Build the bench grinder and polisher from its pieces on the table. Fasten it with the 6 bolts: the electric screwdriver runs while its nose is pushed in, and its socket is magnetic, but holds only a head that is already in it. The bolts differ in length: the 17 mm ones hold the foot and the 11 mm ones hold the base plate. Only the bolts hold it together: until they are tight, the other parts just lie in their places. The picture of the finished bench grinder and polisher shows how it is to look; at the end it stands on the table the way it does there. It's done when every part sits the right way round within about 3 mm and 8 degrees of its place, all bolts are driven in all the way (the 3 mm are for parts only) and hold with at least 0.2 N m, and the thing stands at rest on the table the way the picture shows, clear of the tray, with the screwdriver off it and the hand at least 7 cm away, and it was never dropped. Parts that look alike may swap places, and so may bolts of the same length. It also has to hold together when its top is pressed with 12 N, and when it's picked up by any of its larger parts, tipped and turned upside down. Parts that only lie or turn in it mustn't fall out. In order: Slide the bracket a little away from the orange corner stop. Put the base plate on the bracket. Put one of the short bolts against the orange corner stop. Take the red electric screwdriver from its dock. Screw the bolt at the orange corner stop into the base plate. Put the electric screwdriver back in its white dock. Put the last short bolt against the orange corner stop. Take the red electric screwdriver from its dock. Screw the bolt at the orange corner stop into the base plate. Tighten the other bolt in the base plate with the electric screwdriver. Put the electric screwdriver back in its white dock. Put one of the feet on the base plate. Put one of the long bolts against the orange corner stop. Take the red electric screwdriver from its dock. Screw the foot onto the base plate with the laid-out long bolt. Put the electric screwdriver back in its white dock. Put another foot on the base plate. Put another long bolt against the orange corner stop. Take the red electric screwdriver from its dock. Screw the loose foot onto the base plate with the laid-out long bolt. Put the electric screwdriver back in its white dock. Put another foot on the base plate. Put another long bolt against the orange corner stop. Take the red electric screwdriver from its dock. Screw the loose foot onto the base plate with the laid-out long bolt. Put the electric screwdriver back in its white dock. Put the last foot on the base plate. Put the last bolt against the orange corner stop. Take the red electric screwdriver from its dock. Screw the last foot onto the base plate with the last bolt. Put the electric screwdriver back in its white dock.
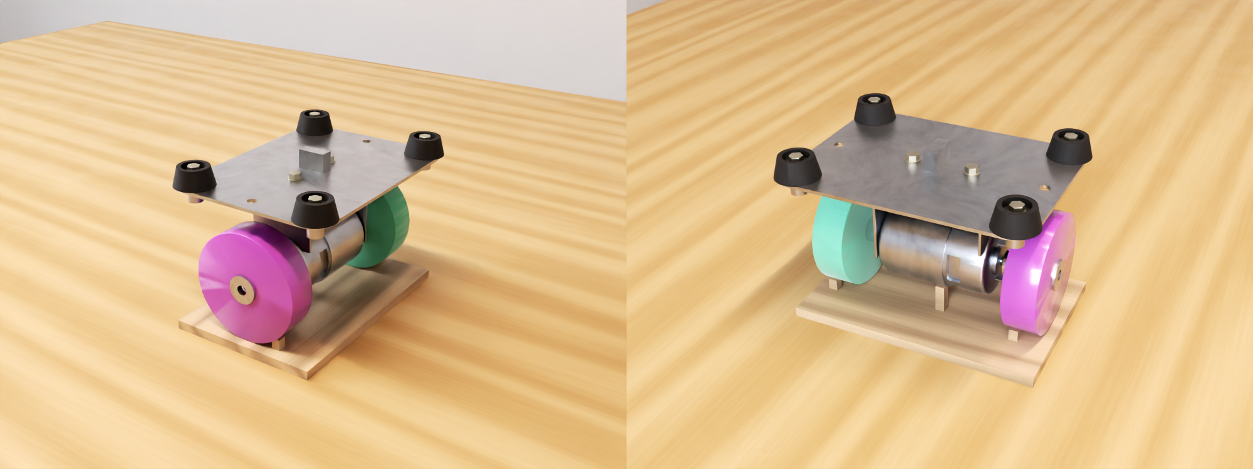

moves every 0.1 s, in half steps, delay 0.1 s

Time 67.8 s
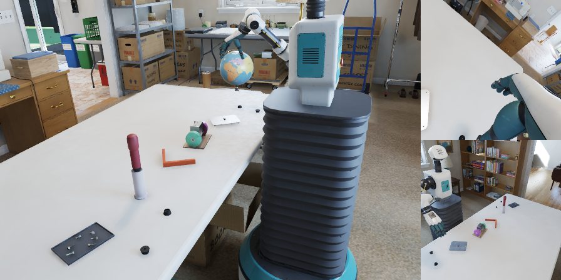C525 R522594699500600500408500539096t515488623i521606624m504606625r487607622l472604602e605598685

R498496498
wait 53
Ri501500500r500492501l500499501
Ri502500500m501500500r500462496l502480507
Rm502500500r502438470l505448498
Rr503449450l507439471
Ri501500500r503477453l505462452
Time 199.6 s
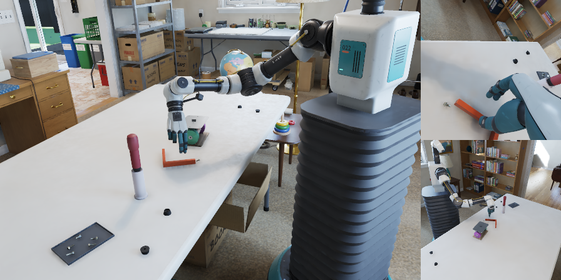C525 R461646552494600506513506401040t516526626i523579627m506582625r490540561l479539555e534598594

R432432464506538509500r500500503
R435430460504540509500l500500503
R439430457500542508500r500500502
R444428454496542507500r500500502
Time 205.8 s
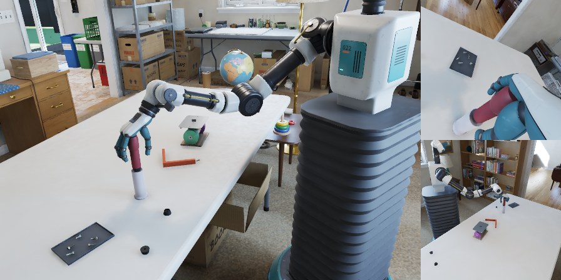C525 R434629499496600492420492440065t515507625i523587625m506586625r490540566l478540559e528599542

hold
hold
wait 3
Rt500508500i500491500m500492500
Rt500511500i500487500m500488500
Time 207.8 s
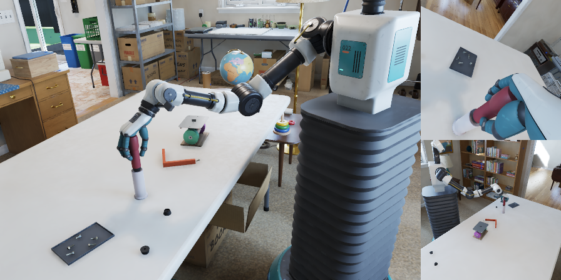C525 R434629499496600492420493440027t515529625i523571625m506571625r490540566l479539559e528599542

Rt500504499i500498500m500497499
R504498499t501512496i499494499m500493498r500500497l500500498
Rt502519493i499490498m500489497
Rt502519493r500500497l500500497
Rt502520493m499489496r500500497
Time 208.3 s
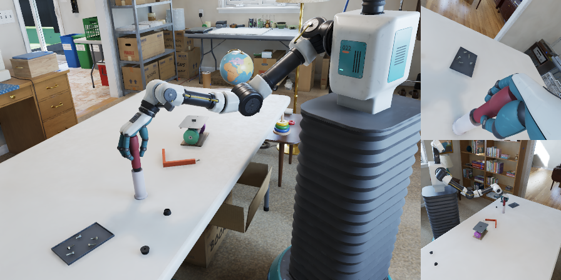C525 R434629499496600493420493440023t515531624i523568625m506570625r490540562l479540556e528599542

Ri499492498l501500498
Rr500500497l501501498
Rr500500497l500501498
Rl500500498
Rr499501497l500500498
Rl500501498
hold
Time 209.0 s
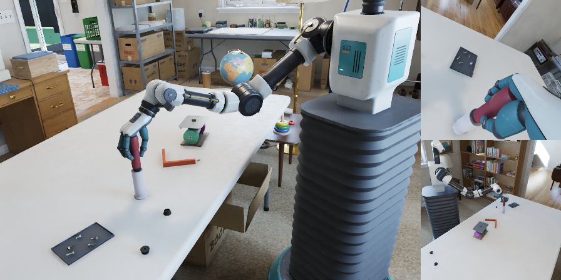C525 R434629499496600493420493440023t515531624i523568625m506570625r490541558l479540553e528599542

Rr500501499l500501499
Rr500502499
hold
hold
Rt502519493
hold
hold
Rt501519494
hold
Rm500490497
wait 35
R502492500
R502484500
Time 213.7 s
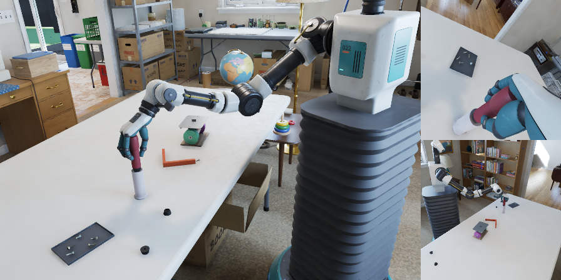C525 R434629499497600493420493440023t515531624i523568625m506570625r490543556l478542551e528599542

R502470498
R502450498m501489496
R502432498
R504418501
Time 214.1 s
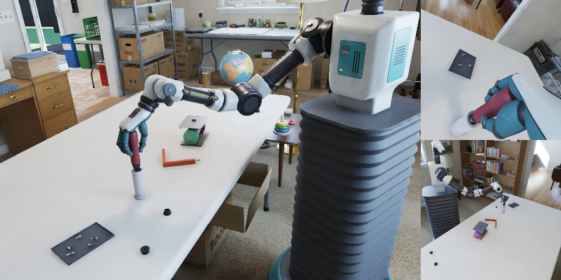C525 R434621498497600492420493440023t515531624i523568625m507570625r490543556l478542551e527597541

R504414501
R504414499
R504418501500500502500
R503428505501496504500
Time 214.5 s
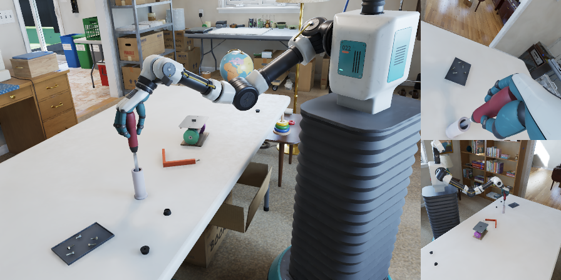C525 R434605498496600492420492440023t515531624i524568625m507570625r490543556l478542551e523591540

R504448511504492509500t502519493
R505472517509488516500
R505498524514482523500
R508520530517476528500
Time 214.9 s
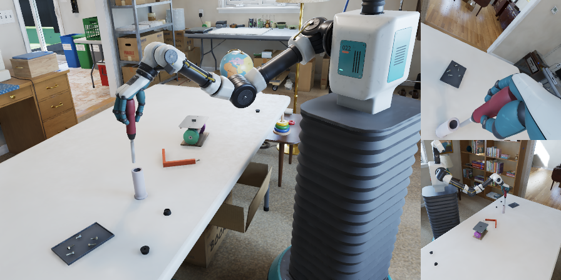C525 R434599502485599498427488433023t515531624i524568625m507570625r490543556l478542551e523592542

R513534535520472533500
R517540538522470533500
R521540537524468533500
R524538533524468531500
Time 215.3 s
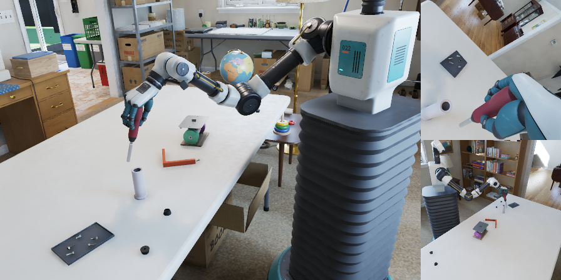C525 R435608510462592507447485417023t516531624i524568625m507570625r490543556l478542551e530604553

R530538533524468531500
R532538531526468532500
R535534530527468530500
R539534528527468528500
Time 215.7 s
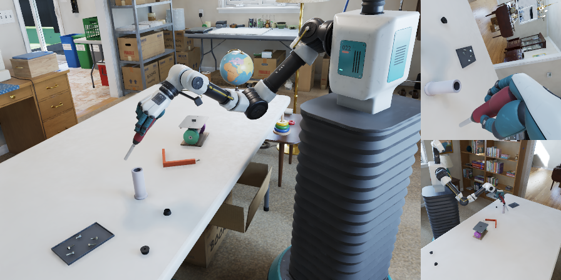C525 R441616517440579512471493405023t516531624i524568625m507570625r490543556l478542551e539612566

R541532527527468528500
R546534524527466528500
R551534523527464526500
R553534521527464526500
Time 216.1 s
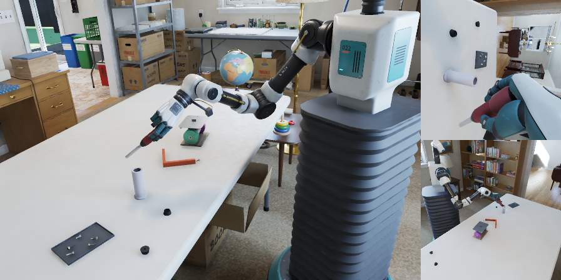C525 R449623523423563509495509401023t516531624i524568625m507570625r490543556l478542551e549617580

R557534520528464524500t500519494
R560534518526464524500
R564534517526462524500
R568534518526462522500
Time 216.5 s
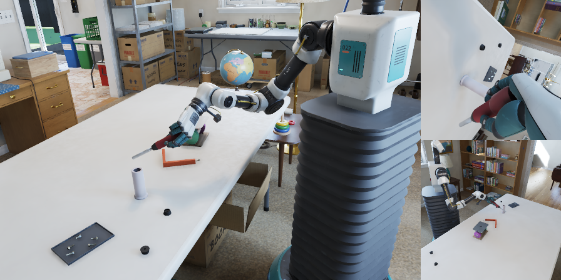C525 R460631526412547498518529406023t516531624i524568625m507570625r490543556l478542551e559616594

R574534517526460522500
R576536516525460519500
R573532515523462517500
R563526511518468514500
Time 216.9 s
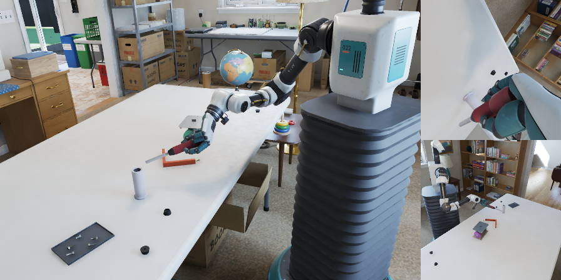C525 R476638529409536479537549421023t516531624i524568625m507570625r490543556l478542551e568611609

R550520506512474511500
R536514503509482508500
R522506502505488503500
R510500500
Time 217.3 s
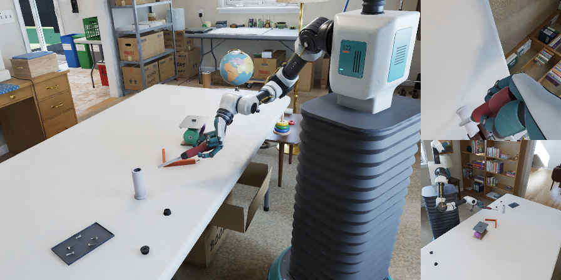C525 R484642530411533469545557431023t516531624i524568625m507570625r490543556l478542551e572607615

hold
hold
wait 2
Rm499489496 B498500500
B491498500
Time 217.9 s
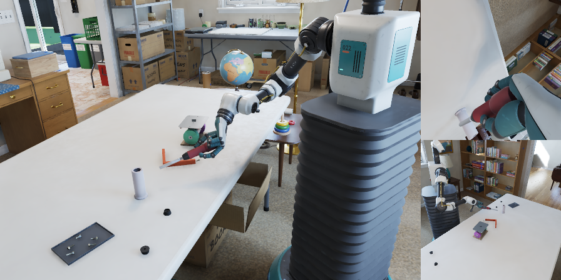C525 R484642530411533468546557432023t516531624i524568625m507570625r490543556l478542551e572606616

R502496498500500502500 B481495501
B470493501
Rt499518494 B460491501
B451489501
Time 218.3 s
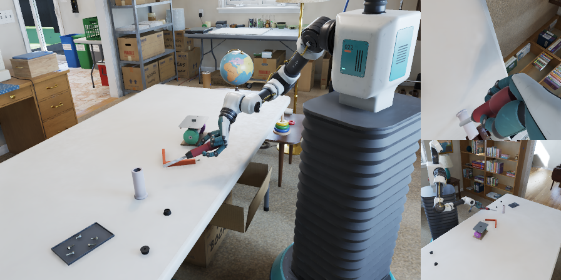C525 R490643537411533468546557432023t516531624i524569625m507570625r490543556l478542551e580606626

B446488501
B443487501
B443487501
B445488501
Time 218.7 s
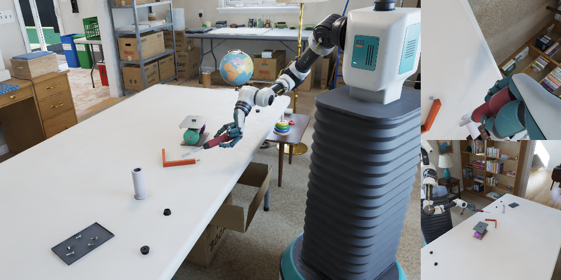C525 R506642555411532468546557432023t516531624i524568625m507570625r490543556l478542551e596607644

B450489501
B457490501
B465492501
B476494501
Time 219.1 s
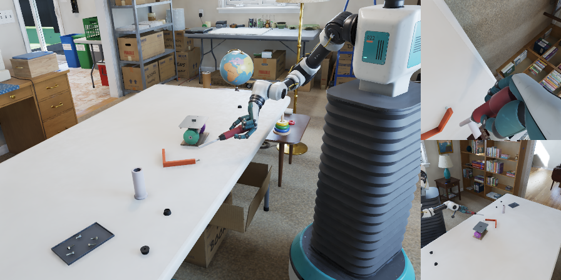C525 R521642571411532467546557432023t516531624i524568625m507570625r490543556l478542551e608607658

B487497501
hold
hold
R501498496
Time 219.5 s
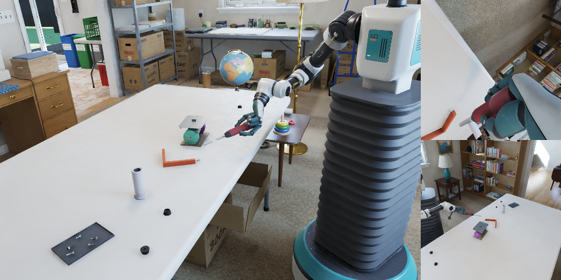C525 R523642575411532467546557432023t516531624i524568625m507570625r490543556l478542551e610607660

hold
hold
hold
hold
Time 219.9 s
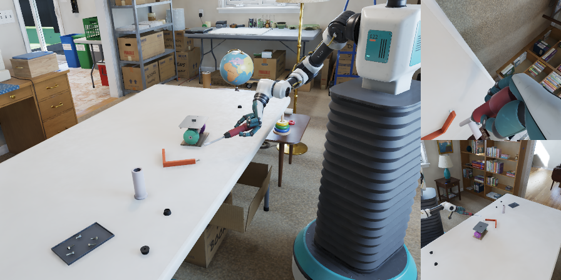C525 R523642575411532467546557432023t516531624i524568625m507570625r490543556l478542551e610607661

hold
hold
hold
hold
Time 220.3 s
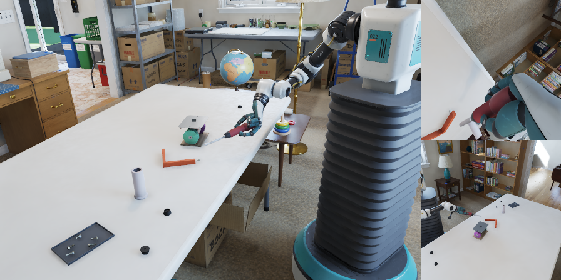C525 R523642575411532467546557432023t516531624i524568625m507570625r490543556l478542551e610607661

hold
R502504500
R502514500
R502528502502500500500
R502536502
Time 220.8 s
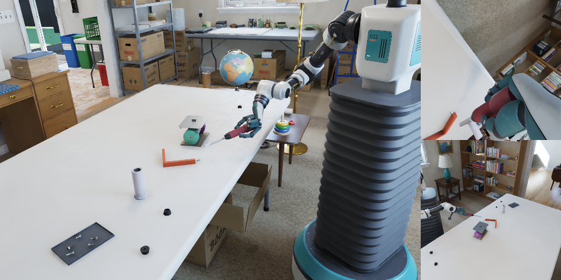C525 R523646575411532467546557432023t516531624i524568625m506570625r490543556l478542551e612609659

R504538503
R504534501
R502524498
R502514498
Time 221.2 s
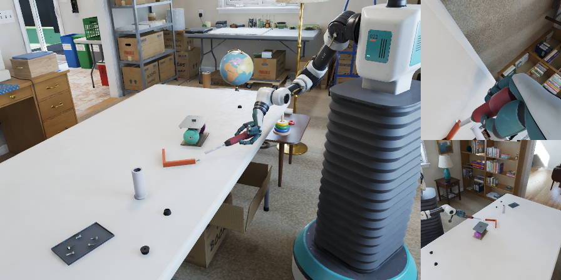C525 R524654576411532467546558432023t516531624i524568625m507570625r490543556l478542551e616613655

R502504498
hold
hold
hold
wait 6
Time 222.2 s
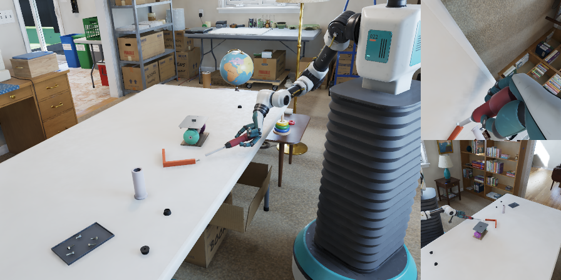C525 R524655576411533467546558433023t516531624i524568625m506570625r490543556l478542551e617614655

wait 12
Rt499518494
hold
hold
hold
Rt500518494
R500498498
R498502498
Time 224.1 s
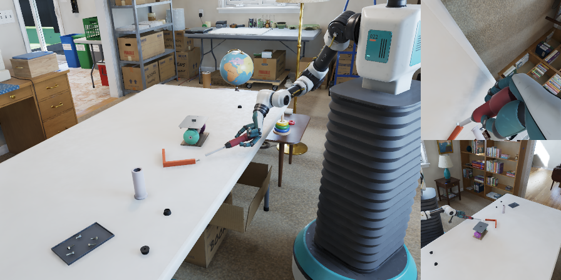C525 R524655576411533467546558433023t515531624i524568625m507570625r490543556l478542551e617614655

R495506497
R493508496500500502500
R492510498
R494512499
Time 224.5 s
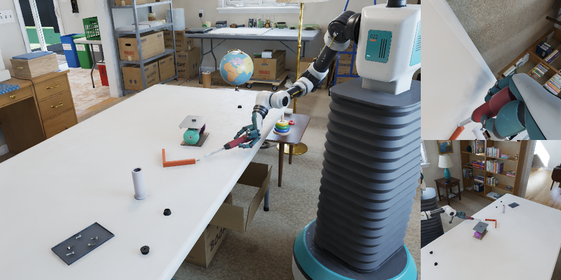C525 R522657575411532467546558432023t515531624i524568625m507570625r490543556l478542551e617615653

R496508499
R498504500
hold
R500498498
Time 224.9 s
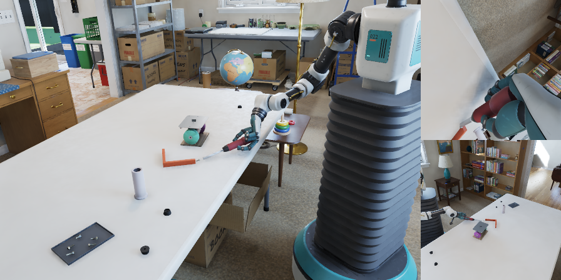C525 R521659576411532467545558432023t515531624i524568625m506570625r490543556l478542551e617616652

hold
hold
hold
Rt501518494
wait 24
R498496498
R493494494500498498500
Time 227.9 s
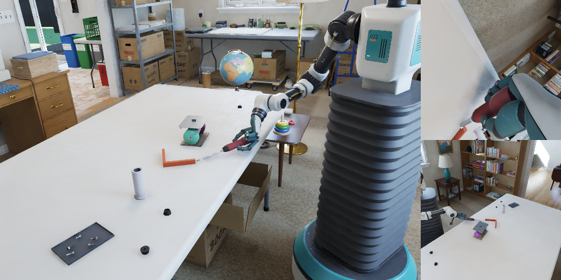C525 R521659576411532467545558432023t515531624i524568625m506570625r490543556l478542551e617616652

R489494494
R489494494
R489496494i499491498
R489496494
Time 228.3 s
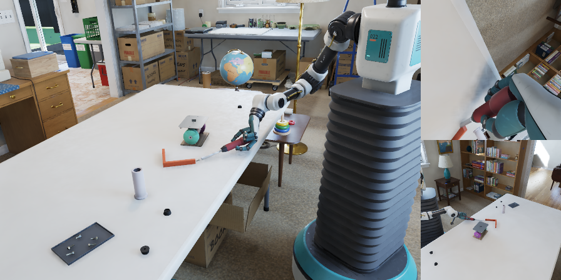C525 R519659575411532467546558433023t515531624i524568625m506570625r490543556l478542551e614616650

R491496496502500498500
R491496496
R489496496
R489496496
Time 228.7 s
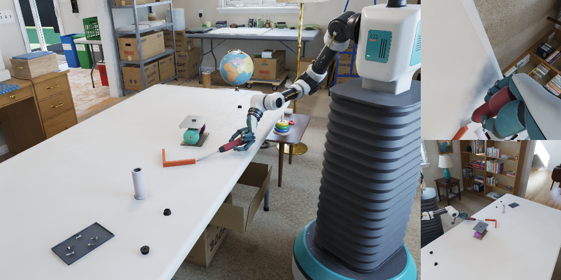C525 R517659574412533467547558433023t515531624i524568625m506570625r490543556l478542551e612617649

R490496498500498500500
R490496498
R489496496500498500500
R489496496
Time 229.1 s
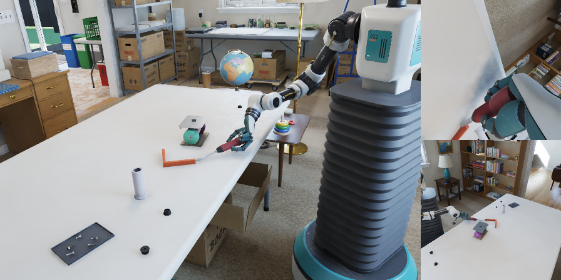C525 R514659574412533466547558434023t515531624i524568625m506570625r490543556l478542551e610617648

R490496498500498500500
R490496498
R490496498500498500500
R490496498
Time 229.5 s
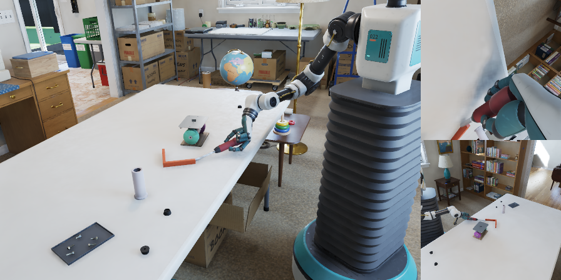C525 R512659573412533465548558434023t515531624i524568625m506570625r490543556l478542551e608617647

R490496498500498500500
R488496498t501518494
R488496498500498500500
R490496498
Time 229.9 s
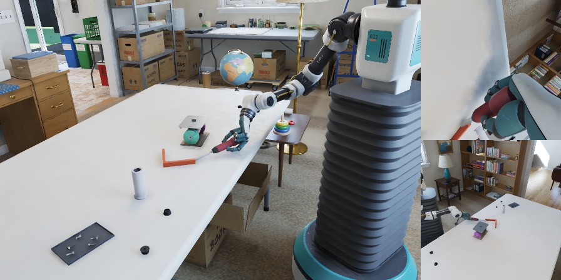C525 R509659573413532464549558435023t516531624i524568625m506570625r490543556l478542551e606616646

R490496498500498500500
R490496498
R488496498
R490496498500498498500
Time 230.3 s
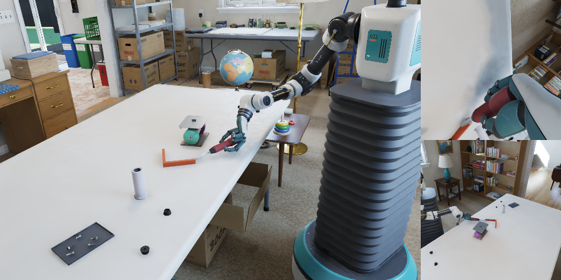C525 R507659573413532463549558435023t516531624i524568625m506570625r490543556l478542551e604616645

R490496498
R490496498
R488496500
R490496498
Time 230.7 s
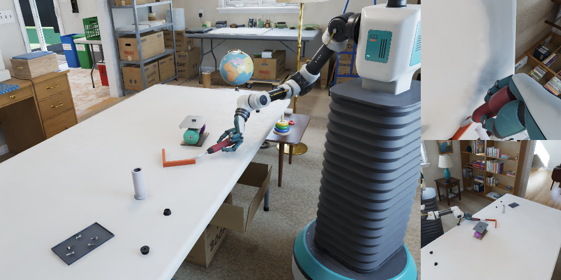C525 R504659573414533462550558436023t516531624i524568625m506570625r490543556l478542551e602616644

R490496498502498500500
R490496498
R490496500
R490496498
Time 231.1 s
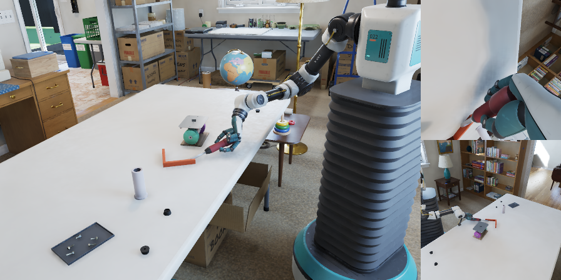C525 R502659573414533461551558436023t516531624i524568625m506570625r490543556l478542551e600616643

R490496498
R490496498500498500500
R490496498
R490496498
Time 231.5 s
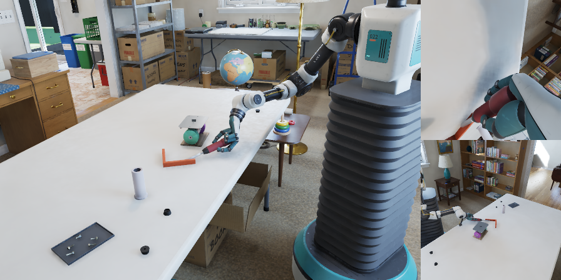C525 R499659573414533461551558437023t516531624i524568625m506570625r490543556l478542551e598616641

R490496498
R490494498
R490494498500498500500
R490496500
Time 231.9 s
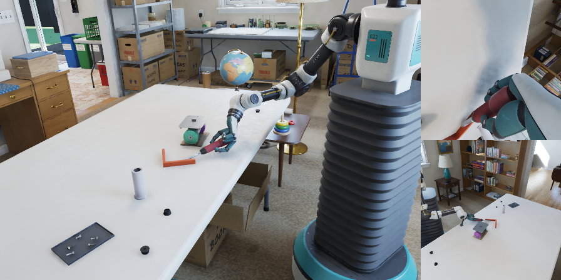C525 R497659573414533460552558437023t516531624i524568625m506570625r490543556l478542551e596615640

R490496500
R490494498
R490496498
R490496498500498500500
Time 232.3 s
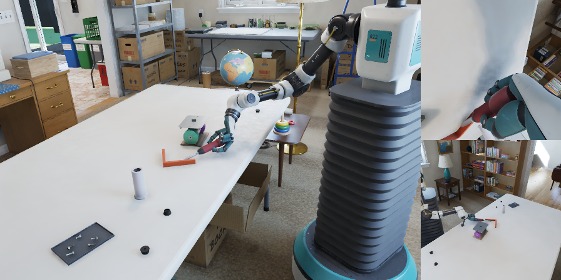C525 R494659573415533460552558437023t516531624i524568625m506570625r490543556l478542551e594615638

R490494498
R490494498
R492494498
R490496498
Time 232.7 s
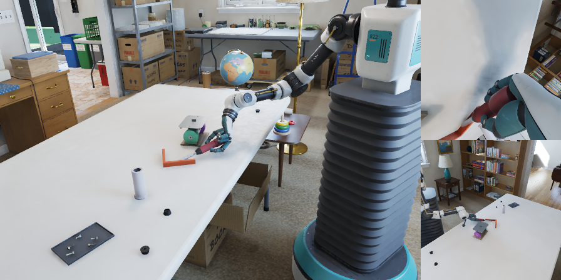C525 R492659572415533459553558438023t516531624i524568625m506570625r490543556l478542551e592615637

R490496498
R491496496
R491496496
R490496498
